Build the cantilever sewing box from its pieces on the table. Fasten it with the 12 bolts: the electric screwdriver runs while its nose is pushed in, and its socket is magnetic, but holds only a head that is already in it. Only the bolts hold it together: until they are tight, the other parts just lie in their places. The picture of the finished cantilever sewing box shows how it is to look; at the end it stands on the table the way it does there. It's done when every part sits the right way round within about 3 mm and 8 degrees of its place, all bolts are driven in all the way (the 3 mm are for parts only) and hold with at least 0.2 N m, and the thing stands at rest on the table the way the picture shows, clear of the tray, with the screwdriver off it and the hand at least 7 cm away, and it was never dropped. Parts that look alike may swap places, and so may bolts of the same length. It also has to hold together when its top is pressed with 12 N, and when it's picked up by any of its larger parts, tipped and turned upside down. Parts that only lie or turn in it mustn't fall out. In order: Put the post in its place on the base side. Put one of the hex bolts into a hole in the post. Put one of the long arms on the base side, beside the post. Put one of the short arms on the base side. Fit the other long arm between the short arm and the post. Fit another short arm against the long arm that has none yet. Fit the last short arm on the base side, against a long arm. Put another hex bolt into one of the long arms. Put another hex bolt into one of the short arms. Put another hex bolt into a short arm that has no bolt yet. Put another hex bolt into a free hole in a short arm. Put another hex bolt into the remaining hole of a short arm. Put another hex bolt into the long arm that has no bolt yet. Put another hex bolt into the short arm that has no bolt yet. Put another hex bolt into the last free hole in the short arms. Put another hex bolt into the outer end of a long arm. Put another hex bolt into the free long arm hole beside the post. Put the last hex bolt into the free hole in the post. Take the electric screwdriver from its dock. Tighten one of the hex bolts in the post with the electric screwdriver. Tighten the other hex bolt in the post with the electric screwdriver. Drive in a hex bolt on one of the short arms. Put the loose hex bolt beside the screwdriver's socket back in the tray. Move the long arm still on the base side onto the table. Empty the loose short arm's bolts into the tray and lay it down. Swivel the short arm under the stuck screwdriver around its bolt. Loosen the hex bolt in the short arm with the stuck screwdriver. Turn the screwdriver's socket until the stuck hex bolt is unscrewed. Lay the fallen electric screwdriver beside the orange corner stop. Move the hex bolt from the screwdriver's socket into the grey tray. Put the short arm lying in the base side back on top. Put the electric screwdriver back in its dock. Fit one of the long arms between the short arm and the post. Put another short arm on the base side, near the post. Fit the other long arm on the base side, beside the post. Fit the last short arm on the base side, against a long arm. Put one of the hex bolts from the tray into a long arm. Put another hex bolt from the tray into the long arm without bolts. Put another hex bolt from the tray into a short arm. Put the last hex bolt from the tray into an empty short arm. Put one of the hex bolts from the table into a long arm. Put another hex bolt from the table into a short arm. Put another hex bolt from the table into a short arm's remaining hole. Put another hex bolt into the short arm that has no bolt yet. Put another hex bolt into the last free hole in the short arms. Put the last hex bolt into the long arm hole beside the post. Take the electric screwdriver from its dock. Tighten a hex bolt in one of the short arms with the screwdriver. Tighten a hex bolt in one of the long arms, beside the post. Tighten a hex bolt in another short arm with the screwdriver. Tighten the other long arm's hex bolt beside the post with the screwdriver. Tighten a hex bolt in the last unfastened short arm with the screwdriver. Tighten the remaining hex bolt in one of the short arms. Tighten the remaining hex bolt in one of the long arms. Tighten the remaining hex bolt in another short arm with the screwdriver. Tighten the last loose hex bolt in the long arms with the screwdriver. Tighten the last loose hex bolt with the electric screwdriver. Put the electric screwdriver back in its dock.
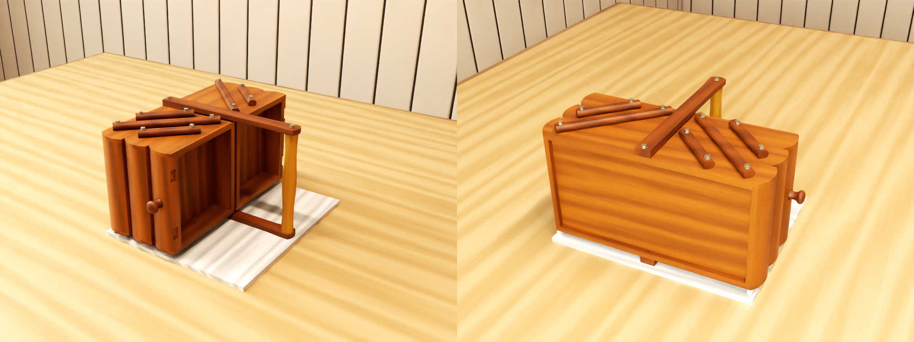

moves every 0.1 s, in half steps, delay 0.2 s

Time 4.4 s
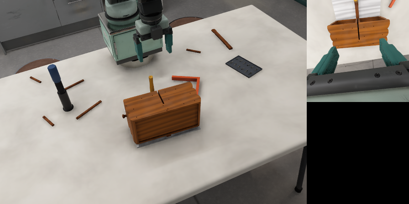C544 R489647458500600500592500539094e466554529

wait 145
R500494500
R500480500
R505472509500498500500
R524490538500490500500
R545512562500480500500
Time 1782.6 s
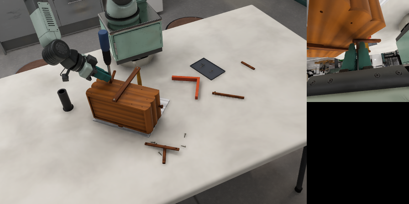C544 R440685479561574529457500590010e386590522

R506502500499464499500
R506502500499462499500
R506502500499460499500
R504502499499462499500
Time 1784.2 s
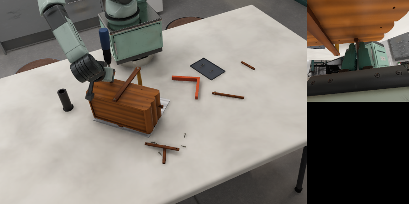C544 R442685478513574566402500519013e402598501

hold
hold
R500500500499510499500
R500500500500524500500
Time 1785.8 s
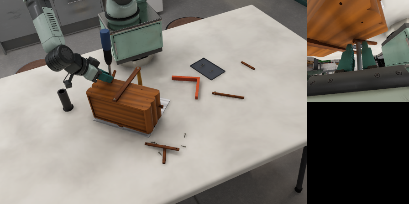C544 R441686479557574536446501584021e388591518

R500500500500538500500
R500498500500538500500
R499498501500538500500
R499500501499538499500
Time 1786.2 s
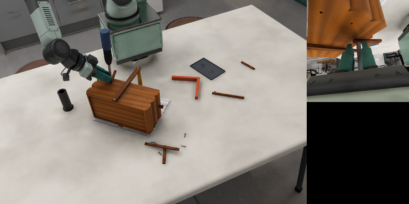C544 R441686479564574518473500596021e385588526

R500500503499538499500
R500500503500536500500
R501500501500538500500
R500500500500538500500
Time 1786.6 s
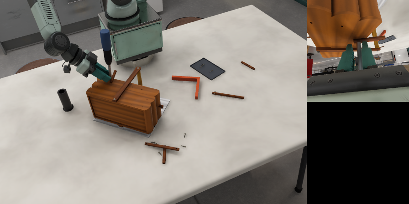C544 R441686479567574499501501600021e382584534

R499500501500538500500
R500500503500536500500
R501500501500538500500
R501500501500538500500
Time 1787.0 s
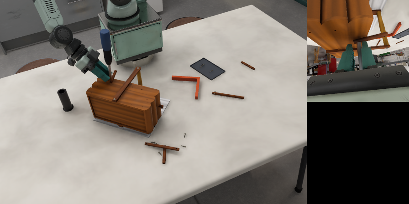C544 R441686479564574480530500595021e381582542

R501498501500538500500
R499498501500538500500
R499500501500528500500
R501500501500514500500
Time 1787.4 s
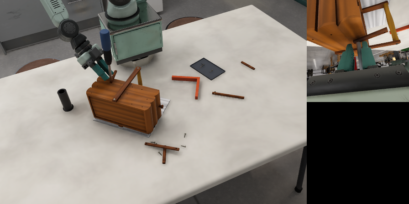C544 R441685480555574463556500583021e379581548

hold
R500500500
hold
hold
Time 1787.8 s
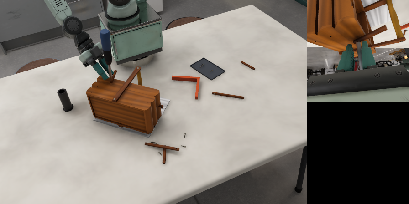C544 R441685480553574459561500579021e379581549

hold
hold
hold
hold
